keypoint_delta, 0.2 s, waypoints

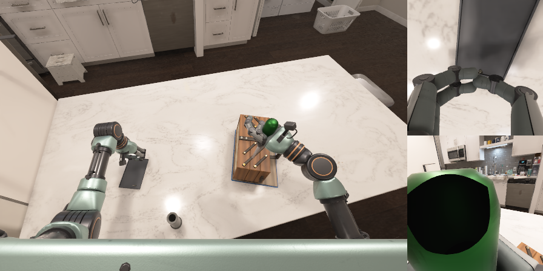R 142 442 362, -70 -1 71, 71 1 70, 0, tips 0 7 136, 12 -30 59, -12 -31 60. L -310 748 376, 12 99 6, -99 12 -4, 0, tips 0 6 128, 12 -4 129, -12 -5 130. Base. Head 0 56. Camera 785, 0 83 56, 100 0 0

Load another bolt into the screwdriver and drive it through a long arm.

R488475534482492475478492479t500507497i496542462m503542460 L527488518520499470519496478t500500500i500500500m500500500 B500500500 E500500
